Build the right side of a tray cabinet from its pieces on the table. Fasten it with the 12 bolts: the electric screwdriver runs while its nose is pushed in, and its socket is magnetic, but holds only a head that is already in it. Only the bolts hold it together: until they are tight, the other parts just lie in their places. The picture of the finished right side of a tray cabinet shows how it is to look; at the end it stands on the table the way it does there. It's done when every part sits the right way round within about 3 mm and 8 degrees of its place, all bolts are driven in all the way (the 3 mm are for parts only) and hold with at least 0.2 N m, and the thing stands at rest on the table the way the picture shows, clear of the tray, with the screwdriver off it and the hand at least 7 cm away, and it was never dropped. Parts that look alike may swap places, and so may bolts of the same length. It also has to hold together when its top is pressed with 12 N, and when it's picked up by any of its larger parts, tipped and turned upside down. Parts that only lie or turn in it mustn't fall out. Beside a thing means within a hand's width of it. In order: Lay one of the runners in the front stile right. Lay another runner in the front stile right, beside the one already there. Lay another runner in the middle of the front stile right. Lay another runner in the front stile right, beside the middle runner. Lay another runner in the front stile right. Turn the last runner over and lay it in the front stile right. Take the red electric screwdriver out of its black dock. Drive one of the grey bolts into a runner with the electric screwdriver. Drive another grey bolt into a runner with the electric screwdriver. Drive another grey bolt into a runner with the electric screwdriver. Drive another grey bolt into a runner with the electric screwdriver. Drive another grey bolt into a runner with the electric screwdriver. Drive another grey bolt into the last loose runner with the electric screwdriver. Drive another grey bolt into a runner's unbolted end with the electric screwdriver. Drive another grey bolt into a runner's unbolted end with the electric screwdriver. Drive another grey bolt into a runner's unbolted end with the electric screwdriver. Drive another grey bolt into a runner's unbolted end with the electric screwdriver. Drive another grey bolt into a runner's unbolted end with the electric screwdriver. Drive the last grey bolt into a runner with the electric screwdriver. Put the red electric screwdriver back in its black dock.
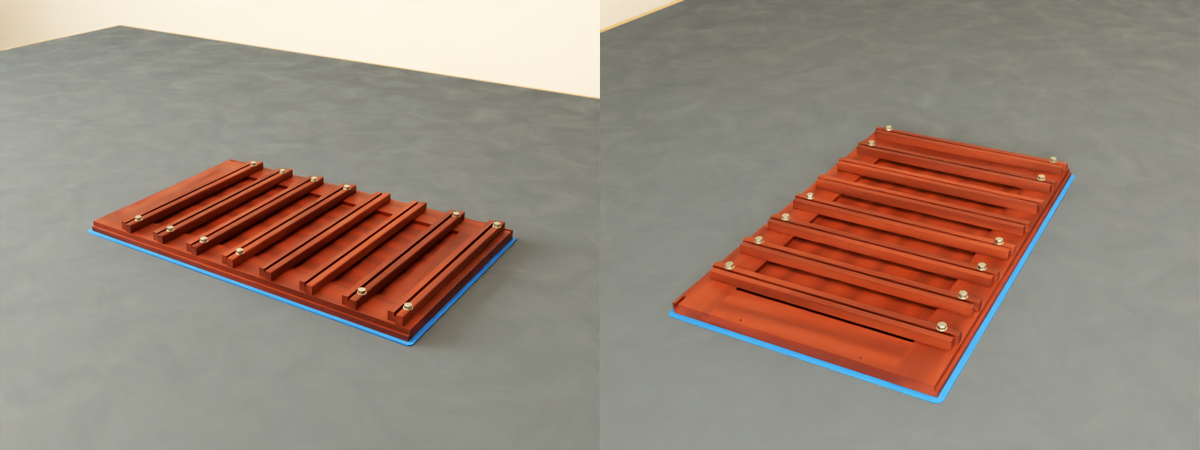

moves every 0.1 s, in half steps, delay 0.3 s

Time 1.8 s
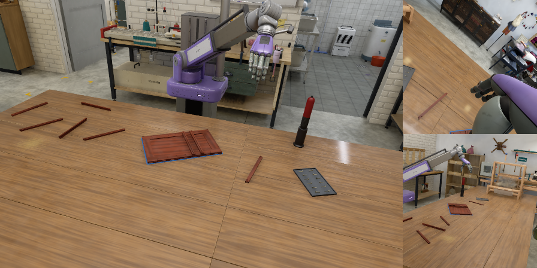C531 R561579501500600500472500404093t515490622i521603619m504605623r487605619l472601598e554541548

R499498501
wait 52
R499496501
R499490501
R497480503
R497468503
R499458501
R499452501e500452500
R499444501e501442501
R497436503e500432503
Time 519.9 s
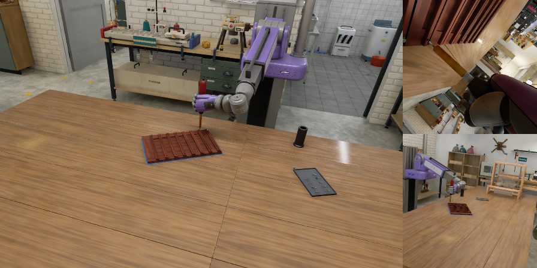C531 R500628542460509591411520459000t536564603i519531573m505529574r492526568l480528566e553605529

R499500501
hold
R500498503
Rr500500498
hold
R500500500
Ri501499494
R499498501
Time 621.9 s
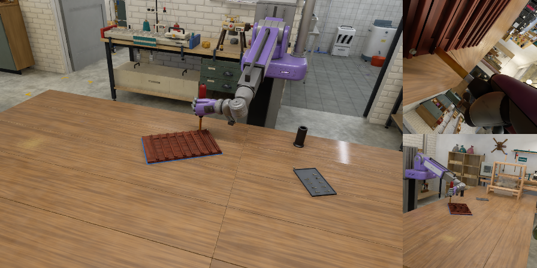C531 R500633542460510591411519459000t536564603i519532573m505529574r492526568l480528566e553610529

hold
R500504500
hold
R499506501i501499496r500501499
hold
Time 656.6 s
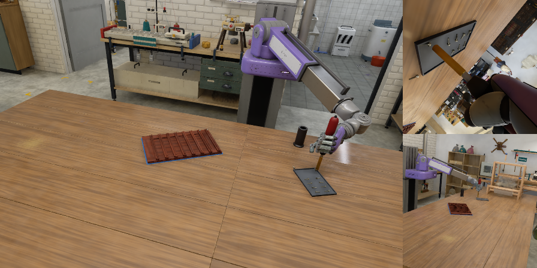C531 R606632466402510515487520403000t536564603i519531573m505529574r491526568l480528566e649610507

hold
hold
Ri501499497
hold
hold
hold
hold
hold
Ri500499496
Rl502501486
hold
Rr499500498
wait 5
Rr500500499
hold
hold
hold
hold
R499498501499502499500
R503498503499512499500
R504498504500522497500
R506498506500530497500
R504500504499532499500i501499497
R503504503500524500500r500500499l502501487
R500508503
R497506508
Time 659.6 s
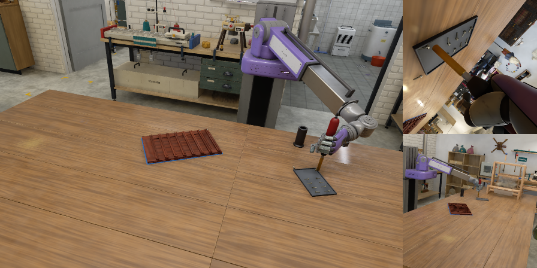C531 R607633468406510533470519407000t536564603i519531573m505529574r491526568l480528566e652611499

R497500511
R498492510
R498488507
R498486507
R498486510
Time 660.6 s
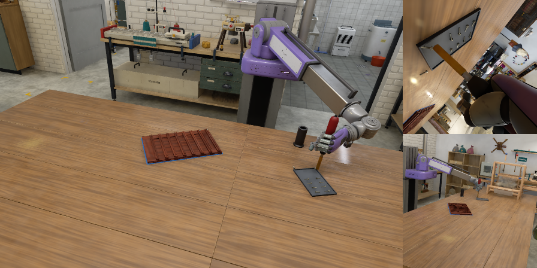C531 R607632471408510537465519408000t536564603i519531574m505529574r492526568l480528566e653610499

R497496506
R497494503r499500499
R497490503
R493490507
R489492508
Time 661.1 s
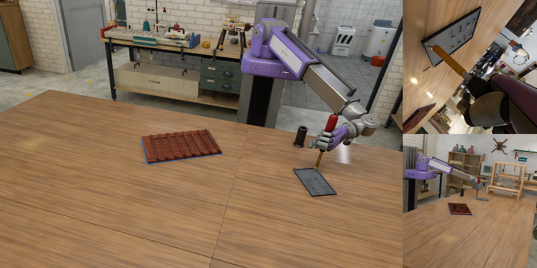C531 R607631473408510537465520408000t536564603i519531574m505529574r492526568l480528566e653609502

hold
R496496504r500501498
hold
hold
hold
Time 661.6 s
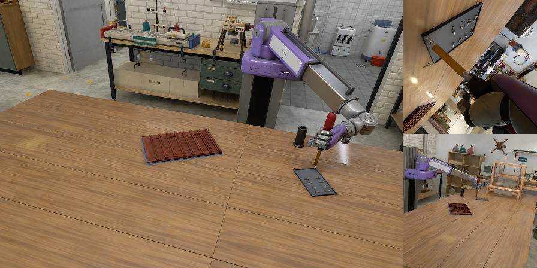C531 R606630474408510537465520408000t536564603i519531574m505529574r492526568l480528566e652609503

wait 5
Rr499500499
R499496501499498499500
R500496497499490499500
R500496494499482499500
R502496493499474499500
R502494493499470499500r500499499
R500494494499472499500
R500494494500478497500
R499496496500486497500
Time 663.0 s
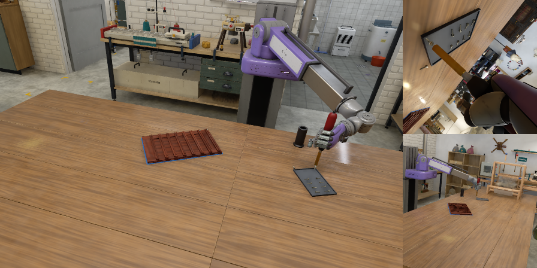C531 R606630472404510525477519405000t536564603i519531574m505529574r491526568l480528566e650608509

hold
R497498503
hold
Rr500500498
hold
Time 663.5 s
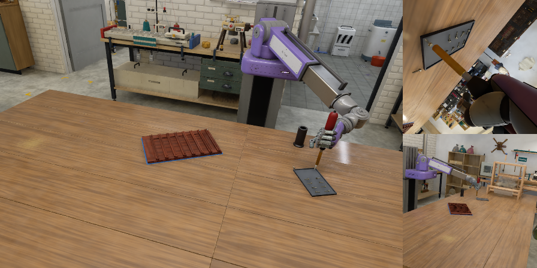C531 R606630470401510512490520402000t536564603i519531574m505529574r491526568l480528566e648608513

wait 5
R499498501r500501499
R499500501
hold
R500500503
R499500504
R497502503
Rr500500498
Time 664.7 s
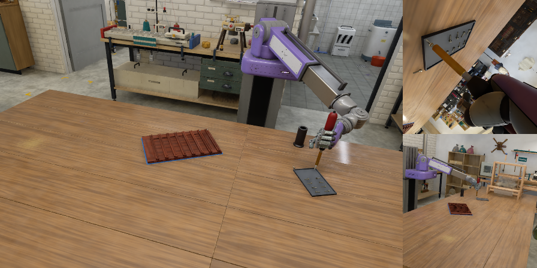C531 R606630470401510512490520402000t536564603i519531574m505529574r492527568l480528566e648608513

R499500501
R500500503l502501488
R500500503
R499500501r500499499
R499500501
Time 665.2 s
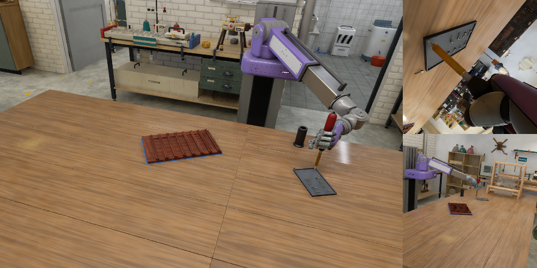C531 R606631470401510512490520402000t536564603i519531574m505529574r492526568l480528566e648609513

R497502503i501499496
Rr500500498
R499500501
R499500501l501501487
hold
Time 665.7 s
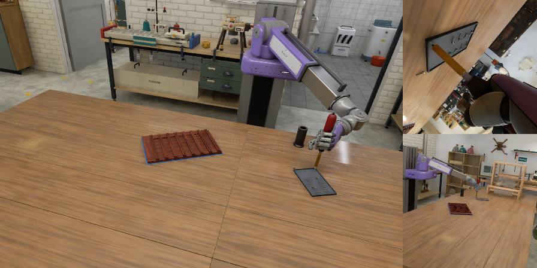C531 R606632470401510512490520402000t536564603i519531573m505529574r492526569l480528567e648609513

hold
R499500501
hold
hold
hold
Rl502501487
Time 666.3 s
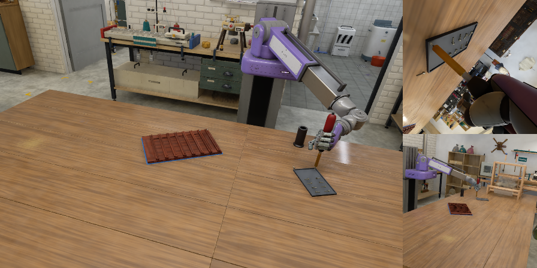C531 R606632470401511512491519402000t536564603i519531573m505529574r492526568l480528566e648609513

hold
Rr499500499
hold
R499498501
R499494501
R499488501
R496486499
R493486498r500500498
R493492498500500500500
Rl503501487
hold
Rr500500498
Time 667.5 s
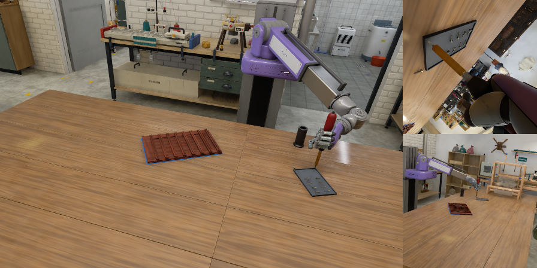C531 R606631470401510512490520402000t536564603i519531573m505529574r491526568l480528566e647608513

hold
Rl502501487
hold
Rr500500499
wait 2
R499496501
R499492501
R496488501
R486482503499504499500l501501487
R469476502499506499500
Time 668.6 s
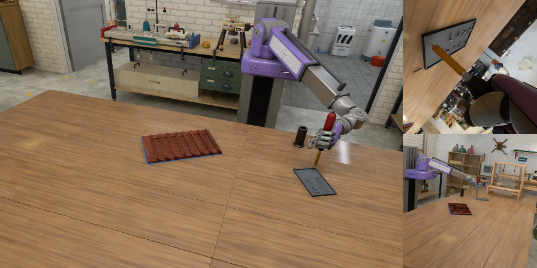C531 R605630470401510512490520402000t536564603i519531573m505529574r492526568l480528566e647608513

R441474502499510499500
R419476503501514499500
R404476504501520499500l502501487
R401476507500520500500
R397478511499520499500
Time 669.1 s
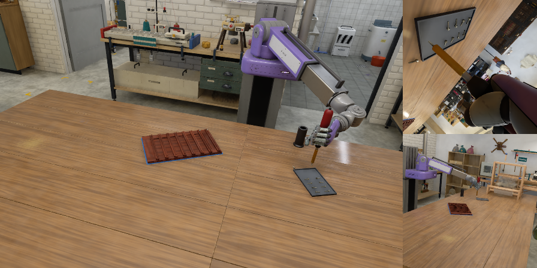C531 R597626470402510517485519403000t536564603i519531573m505529574r492526568l480528566e639604510

R395480512499520499500
R397484514500520500500r500500498
R399486517500520500500i501499497
R398488524500520500500
R399488528499520499500
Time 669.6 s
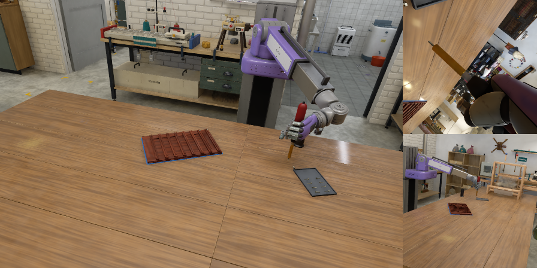C531 R572621473406510534469520407000t536564603i519531573m505529574r492526568l480528566e620600505

R400488532500520500500
R399486536500520500500l502501486
R399488539500520500500
R396490542499522499500
R396490542499522499500
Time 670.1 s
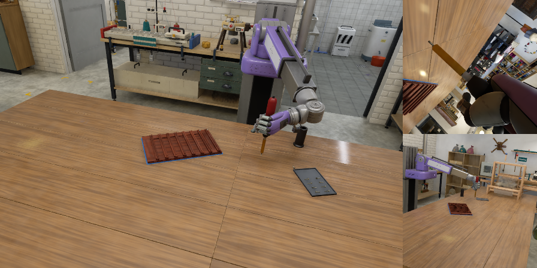C531 R550619478413510548454520413000t536564603i519531574m505529574r492526568l480528566e604599503

R395490546499522499500
R399494551500522500500
R399498559500522500500
R404500559499522499500
R407502559499522499500
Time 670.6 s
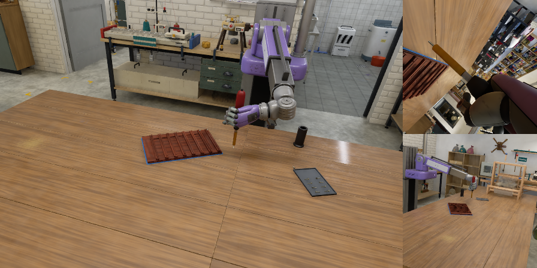C531 R522617490425510565438520424000t536564603i519531574m505529574r492526568l481528566e577597503

R410502559499522499500
R410504562500520500500
R413504568500520500500l501501486
R414508575499522499500
R421510579499522499500
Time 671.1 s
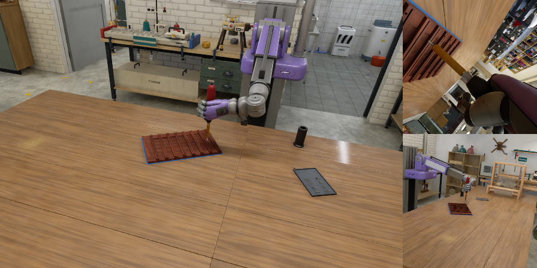C531 R499618505439510578424521438000t536564603i519531574m505529574r492526568l481528566e555598508

R424510582497522500500
R432512577499520501500
R445516564500516500500l502501486
R465522542500510500500r499499499
R483522522499506499500
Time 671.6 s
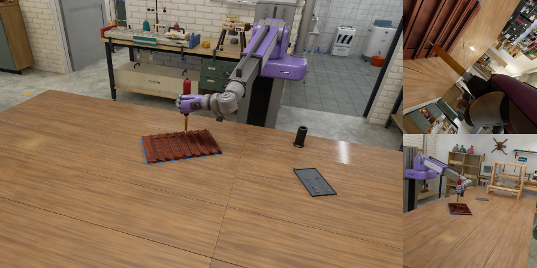C531 R479621525454510588414520453000t536564603i519531574m505529574r492526568l480528566e534600516

R494518508
R500512503
hold
R501500501r500500498
R499498501497500500500
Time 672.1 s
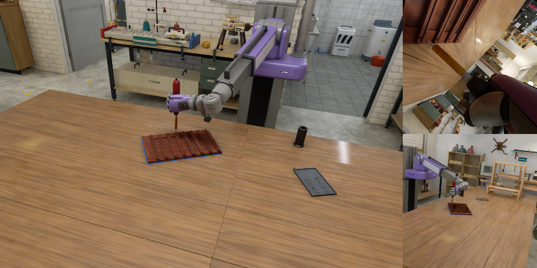C531 R473626532461509592411521460000t536564603i519531574m505529574r491526568l480528566e528605519

hold
Ri500499496
R501496501
hold
hold
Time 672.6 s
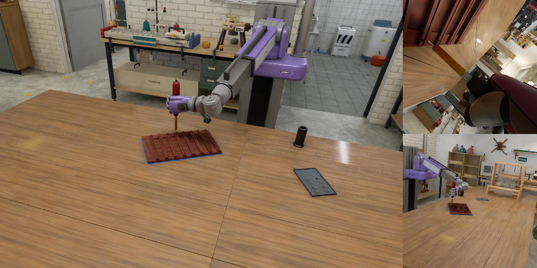C531 R473627532461510592411520460000t536564603i519531573m505529574r491526568l480528566e528605519

Rr500500499
hold
Ri501499496
hold
R503498506
R504500507500500500500
R506500509501500501500i501499497
R504500507
Rr500501498
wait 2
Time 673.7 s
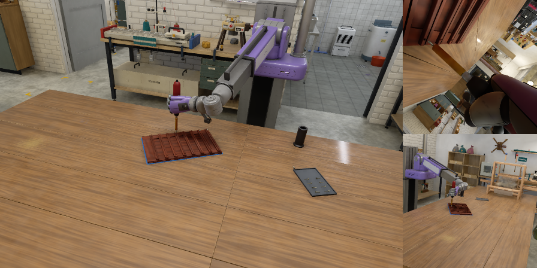C531 R474627533461509592411520460000t536564603i519531573m505529574r492526568l480528566e529606520

hold
hold
Rr500500499
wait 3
R501498501r500499499
R501500501i502499497
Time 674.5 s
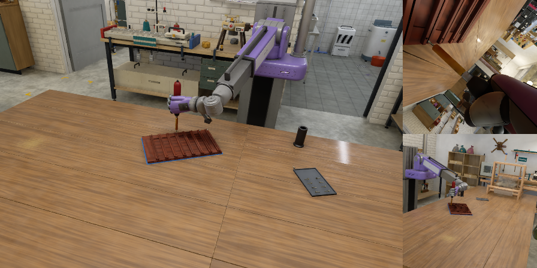C531 R474627534461508592411520460000t536564603i519531574m505529574r492526568l480528566e529606520

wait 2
R500498500r500500498
R500500500
Ri501500496
hold
R501498501
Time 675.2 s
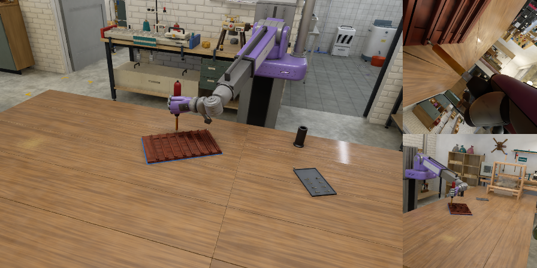C531 R474627533461508592411520460000t536564603i520531574m505529574r492526568l480528566e529606520

hold
R501500501i500499496
hold
hold
hold
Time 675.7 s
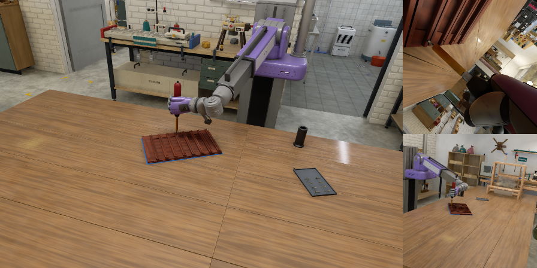C531 R474628533461508592411520460000t536564603i520532573m505529574r492526568l480528566e530607520

Ri501499497
Rl501501486
Rr499500499
hold
hold
R501500501
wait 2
Rl502501485
R499498501
R499500501i501498497r500500498
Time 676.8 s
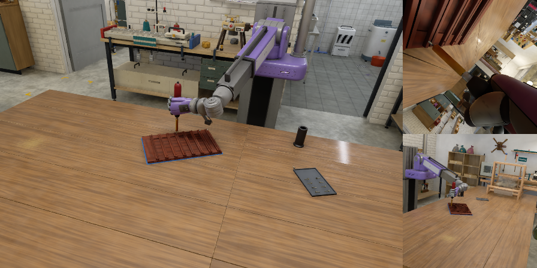C531 R474628533461508592411520460000t536564603i519532573m505529574r491526568l480528566e530607520

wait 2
R501498501
hold
R501500501
hold
Ri501499496r501500499
hold
R500500503
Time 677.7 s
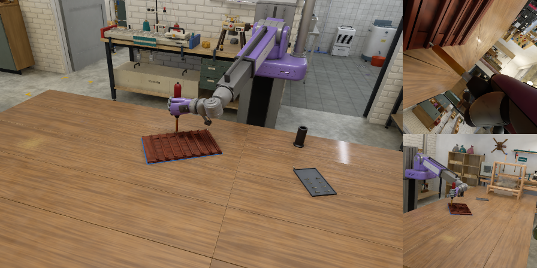C531 R474629533461508592411520460000t536564603i519531574m505529574r492526568l480528566e530608519

hold
Ri500500496
Rr499500499
R500498500
R500500500l502501486
Ri501499497
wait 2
